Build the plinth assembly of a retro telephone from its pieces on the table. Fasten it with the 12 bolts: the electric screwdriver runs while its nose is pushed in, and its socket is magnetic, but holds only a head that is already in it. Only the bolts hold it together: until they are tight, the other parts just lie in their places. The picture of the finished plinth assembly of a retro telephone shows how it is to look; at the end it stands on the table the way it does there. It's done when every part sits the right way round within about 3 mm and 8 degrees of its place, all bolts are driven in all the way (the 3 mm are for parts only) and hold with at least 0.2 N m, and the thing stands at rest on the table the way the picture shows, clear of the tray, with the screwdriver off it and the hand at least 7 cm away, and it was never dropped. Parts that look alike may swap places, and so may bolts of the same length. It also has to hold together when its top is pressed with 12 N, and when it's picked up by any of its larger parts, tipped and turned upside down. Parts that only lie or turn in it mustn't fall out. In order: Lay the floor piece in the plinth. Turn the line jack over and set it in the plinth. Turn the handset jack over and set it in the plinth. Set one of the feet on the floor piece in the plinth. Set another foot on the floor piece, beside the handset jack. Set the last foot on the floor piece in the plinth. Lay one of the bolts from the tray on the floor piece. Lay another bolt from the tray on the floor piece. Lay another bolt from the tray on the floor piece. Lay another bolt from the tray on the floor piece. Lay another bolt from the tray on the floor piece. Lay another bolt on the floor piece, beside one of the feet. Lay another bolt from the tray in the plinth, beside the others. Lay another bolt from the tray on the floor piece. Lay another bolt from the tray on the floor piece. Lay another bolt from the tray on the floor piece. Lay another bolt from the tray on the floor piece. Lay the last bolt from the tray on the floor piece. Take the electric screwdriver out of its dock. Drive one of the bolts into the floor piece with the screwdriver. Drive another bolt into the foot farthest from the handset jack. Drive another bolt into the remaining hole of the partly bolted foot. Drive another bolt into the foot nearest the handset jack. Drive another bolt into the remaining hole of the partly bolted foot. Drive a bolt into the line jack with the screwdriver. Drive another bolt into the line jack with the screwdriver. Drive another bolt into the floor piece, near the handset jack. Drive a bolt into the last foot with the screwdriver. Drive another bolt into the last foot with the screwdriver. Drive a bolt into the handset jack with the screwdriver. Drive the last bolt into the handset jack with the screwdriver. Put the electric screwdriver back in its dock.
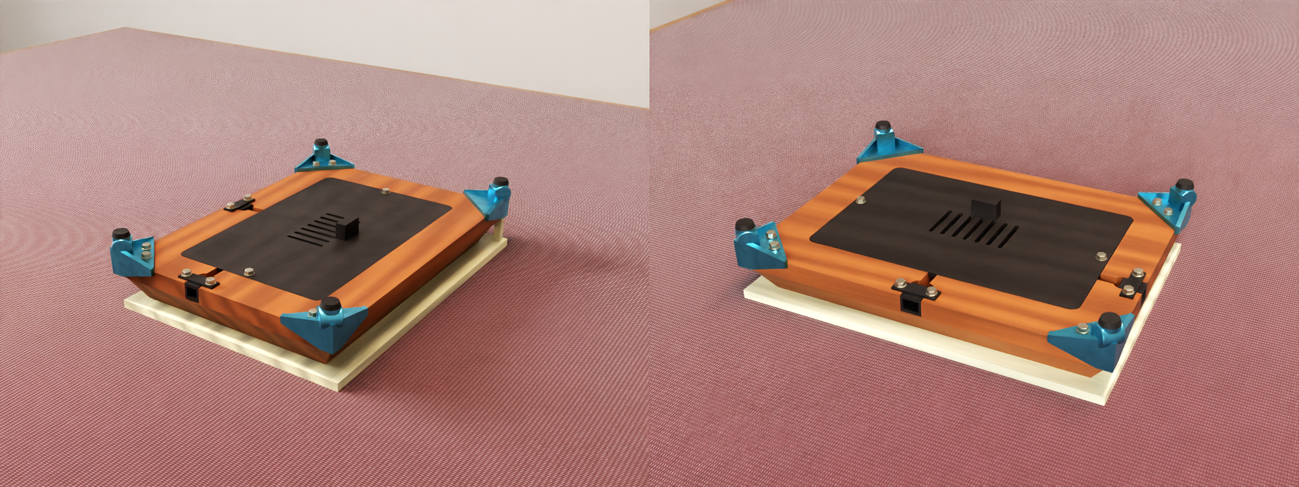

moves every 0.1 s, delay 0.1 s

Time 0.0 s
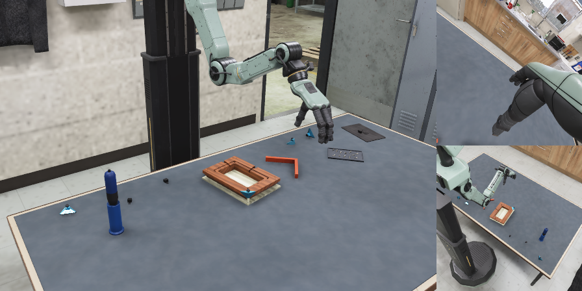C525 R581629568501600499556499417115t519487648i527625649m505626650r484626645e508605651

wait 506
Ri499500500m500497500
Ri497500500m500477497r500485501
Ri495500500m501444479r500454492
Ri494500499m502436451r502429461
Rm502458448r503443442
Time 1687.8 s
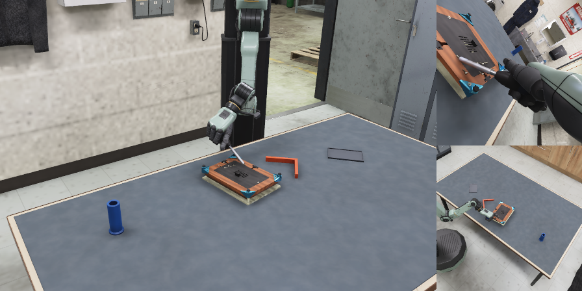C525 R500682637467594496448478417000t579615594i528540591m507536574r485536567e538674742

hold
hold
hold
hold
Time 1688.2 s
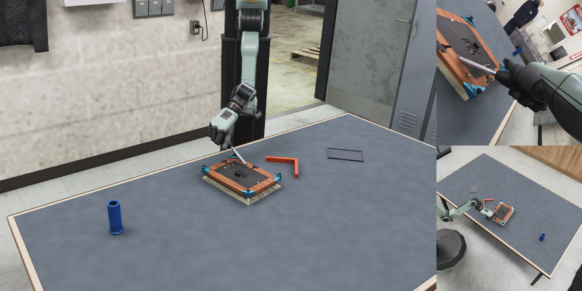C525 R501682637467594496449478417000t579615594i528540591m507536574r485536567e538674742

hold
hold
hold
hold
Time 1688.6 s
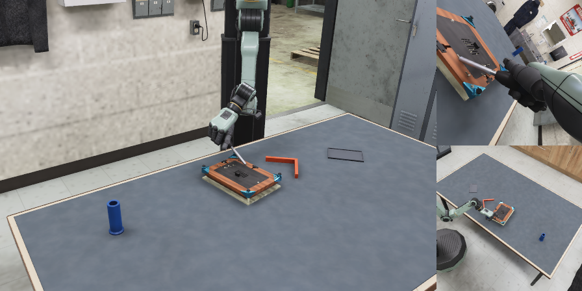C525 R501682637467594496449478417000t579615594i528540591m507536574r485536567e538674742

hold
hold
hold
hold
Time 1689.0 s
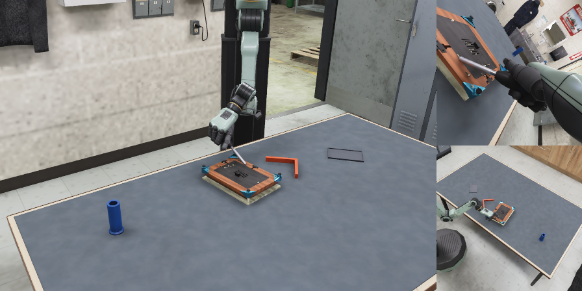C525 R501682637467594496449478417000t579615594i528540591m507536574r485536567e538674742

hold
hold
hold
hold
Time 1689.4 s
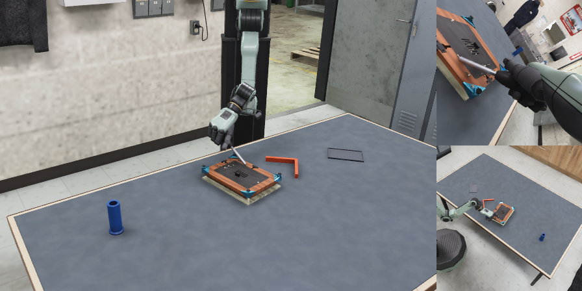C525 R501682637467594496449478417000t579615594i528540591m507536574r485536567e538674742

hold
hold
hold
hold
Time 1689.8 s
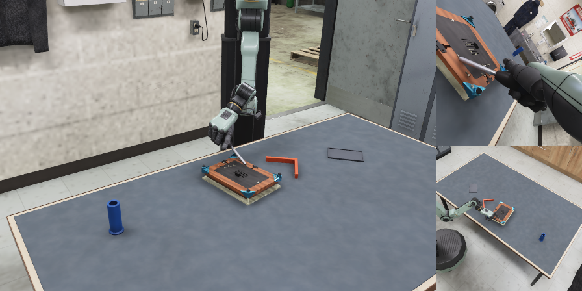C525 R501682637467594496449478417000t579615594i528540591m507536574r485536567e538674742

hold
hold
hold
hold
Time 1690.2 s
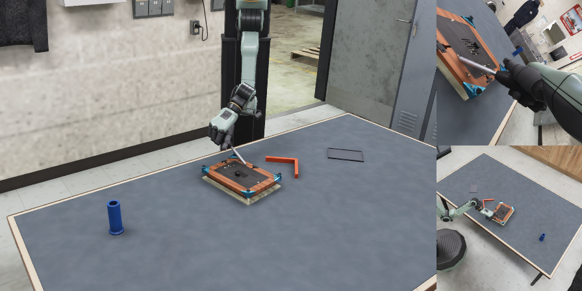C525 R501682637467594496449478417000t579615594i528540591m507536574r485536567e538674742

hold
hold
hold
hold
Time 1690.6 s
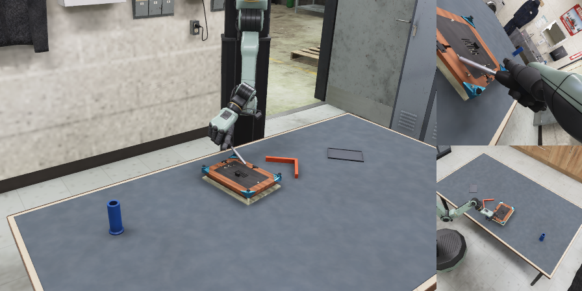C525 R501682637467594496449478417000t579615594i528540591m507536574r485536567e538674742

hold
hold
hold
hold
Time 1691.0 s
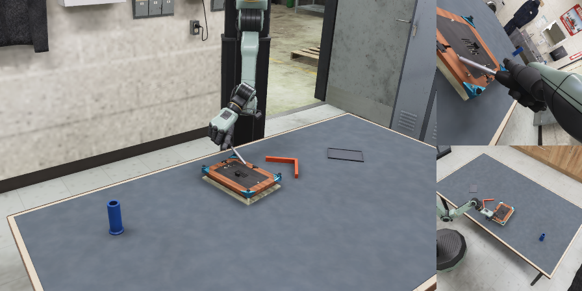C525 R501682637467594496449478417000t579615594i528540591m507536574r485536567e538674742

hold
hold
hold
hold
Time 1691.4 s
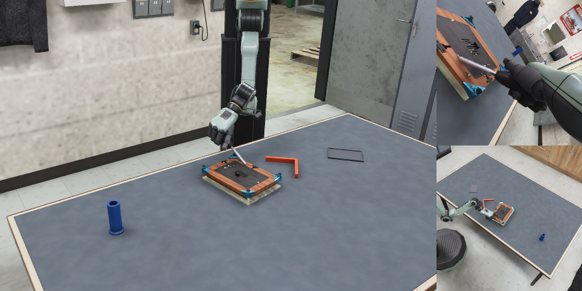C525 R501682637467594496449478417000t579615594i528540591m507536574r485536567e538674742

hold
hold
hold
hold
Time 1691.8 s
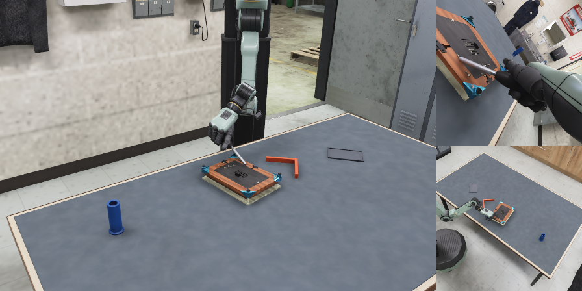C525 R501682637467594496449478417000t579615594i528540591m507536574r485536567e538674742

hold
hold
hold
hold
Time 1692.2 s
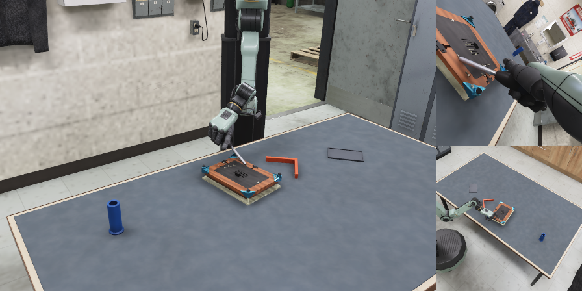C525 R501682637467594496449478417000t579615594i528540591m507536574r485536567e538674742

hold
hold
hold
hold
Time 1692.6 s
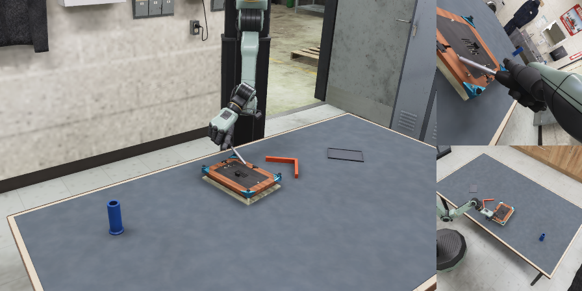C525 R501682637467594496449478417000t579615594i528540591m507536574r485536567e538674742

R500499498500499500500
R501499495500498500500
R502500494500497500500
R502500494500496500500
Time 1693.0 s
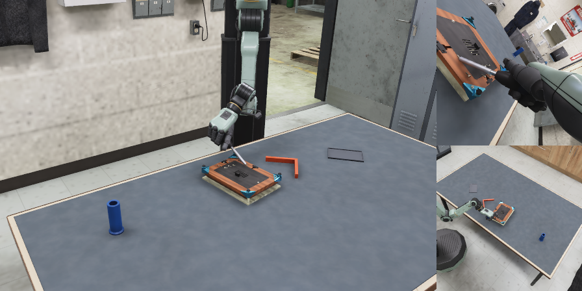C525 R501682636467594495450478416000t579615594i528540591m507536574r485536567e538674741

R502499494500496501500
R502499493501496501500
R502499493501497500500
R502500493500497500500
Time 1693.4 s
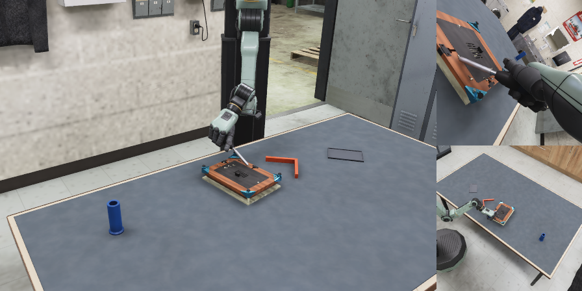C525 R502682633467594494455478413000t579615594i528540591m507536574r485536567e537674740

R503499494500497501500
R503498495501498501500
R503496496501499502500
R504495496502499503500
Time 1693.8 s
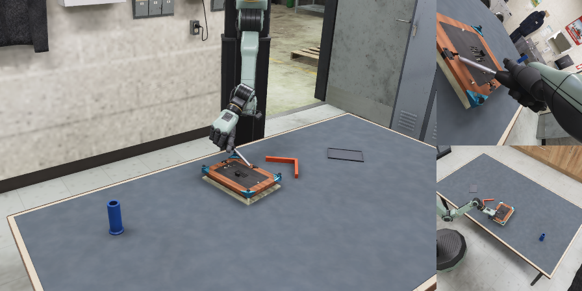C525 R503681630467594493458479412000t579615594i528540591m507536574r485536567e537673738

R505492496503499505500
R504489496505500507500
R505487496506500508500
R506485495507500509500
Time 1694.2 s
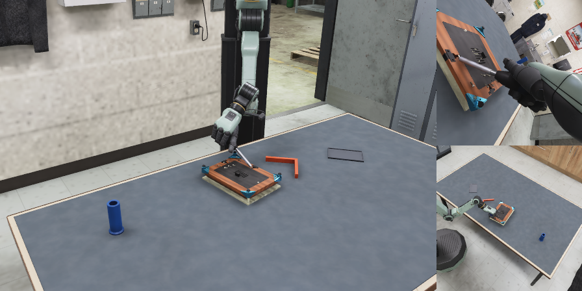C525 R505678629460592497461480410000t579615594i528540591m507536574r485536567e539672734

R508485494508500510500
R509484492508500512500
R511483491509500513500
R513482490510500514500i500502491
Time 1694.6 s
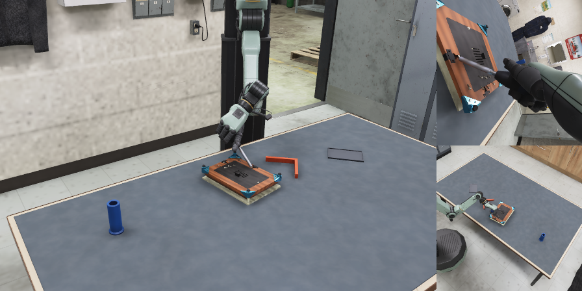C525 R507672626447584507464484408000t579615594i528540591m507536574r485536567e542668726

R515481488511500515500
R516481488511500515500
R517482488511501515500
R517482488510500515500
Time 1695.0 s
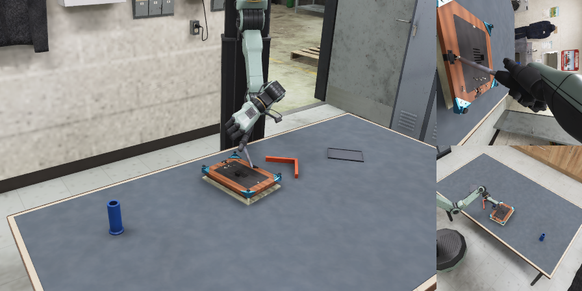C525 R512664622429568519466492406000t579615594i528540591m507536574r485536567e548662716

R518484488510500514500
R518486487511500514500
R517488485511499513500
R517490485510499512500
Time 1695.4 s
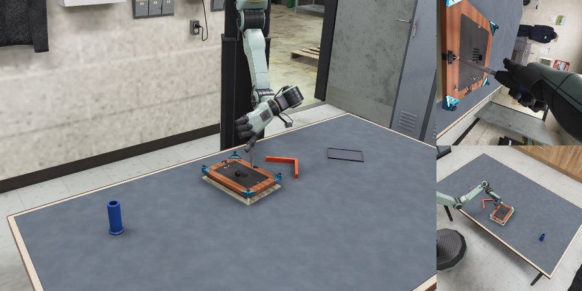C525 R519656617416546530467500406000t579615594i528540591m507536574r485536567e556655707

R514492489508499510500
R510495492505499507500
R505497496503500503500
R501498499501500500500
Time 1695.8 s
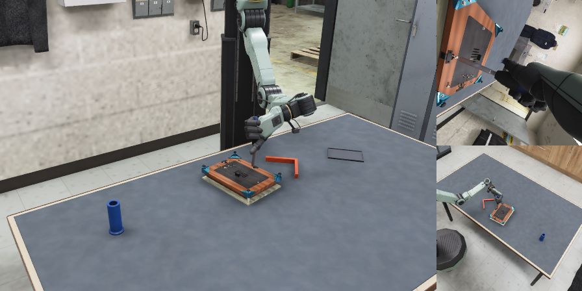C525 R525652612410528534467507406000t579615594i528540591m507536574r485536567e561648701

hold
hold
hold
hold
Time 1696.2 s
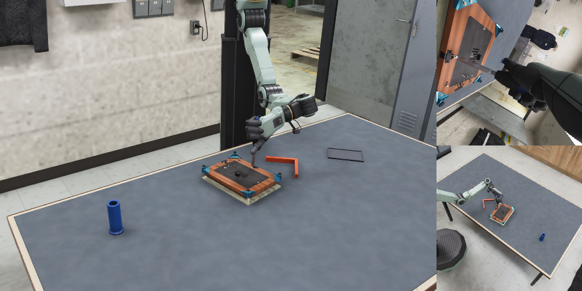C525 R525652612410527534467508406000t579615594i528540591m507536574r485536567e561648701

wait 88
R501501499500500500500
R502504497502500501500
R502506496503500501500
R501505498
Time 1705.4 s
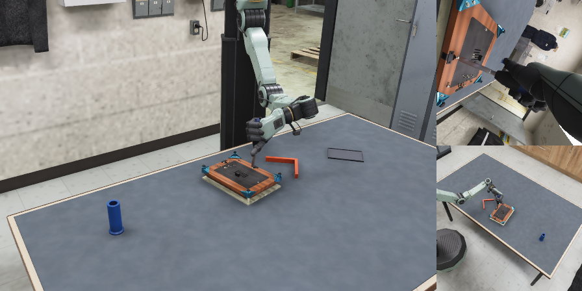C525 R526653611409524535467509406000t579615594i528540591m507536574r485536567e562647700

R500503500500500500500
R500503501
R500504501
R499505501
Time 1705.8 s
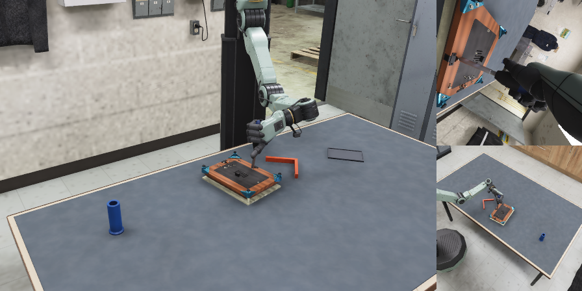C525 R526655611409524535467510406000t579615594i528540591m507536574r485536567e562646700

R499505501r500504495
R499505501
R499505502
hold
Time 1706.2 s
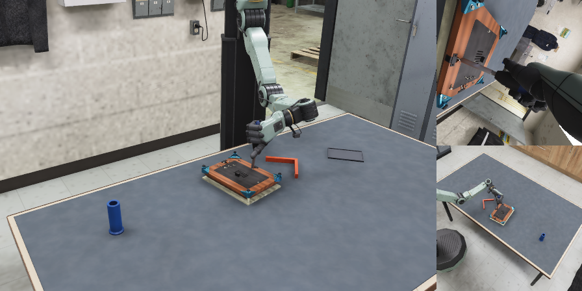C525 R525655611410525535467509406000t579615594i528540591m507536574r485536567e562647700

hold
hold
R500502499
R500500499
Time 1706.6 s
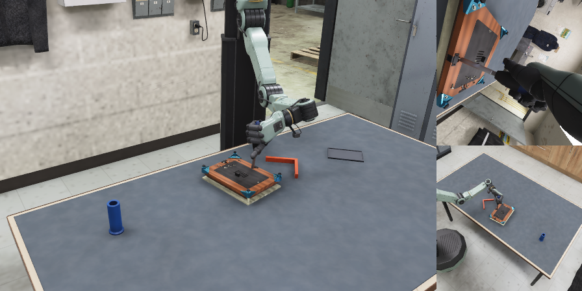C525 R526656611410525535467510406000t579615594i528540591m507536574r485536567e562647700

R501498499
R501496499
R501493499
R502489499
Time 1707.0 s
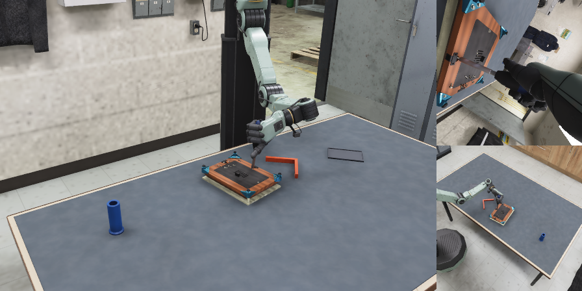C525 R526655611409524535467510406000t580615594i528540591m507536574r485536567e562647700

R501490499
R500494499
R500498500
hold
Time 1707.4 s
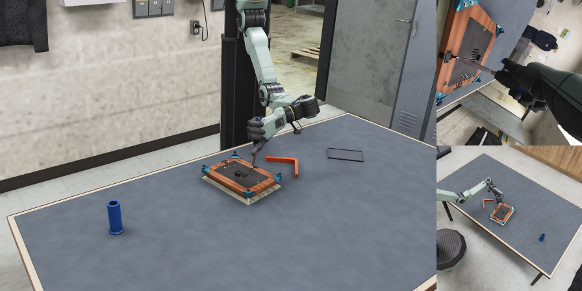C525 R526651610409523535467510406000t580615594i528540591m507536574r485536567e562646699

hold
hold
hold
hold
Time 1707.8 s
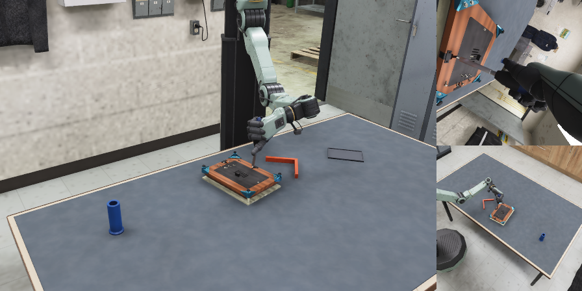C525 R526651611409523535467510406000t580615594i528540591m507536574r485536567e562646699

hold
hold
hold
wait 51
R500492501
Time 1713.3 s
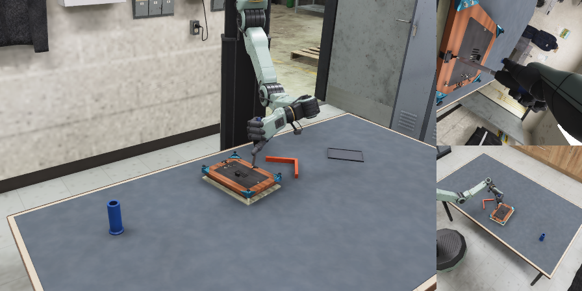C525 R526651611409523535467510406000t580615594i528540591m507536574r485536567e562646699

R500482501500499499500
R498472502500495498500
R495466504499490498500
R492470505499486498500
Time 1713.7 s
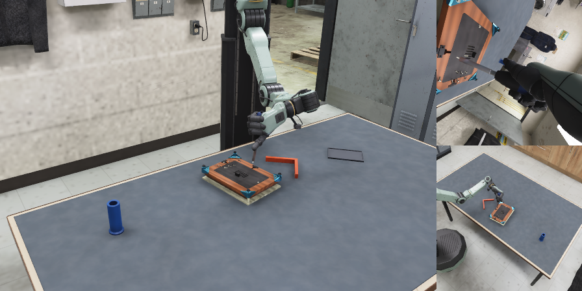C525 R526645611408524532470511405000t580615594i528540591m507536574r485536567e562646699

R490477505500484498500
R489483505500483498500
R490487504499483498500
R491490505499483498500
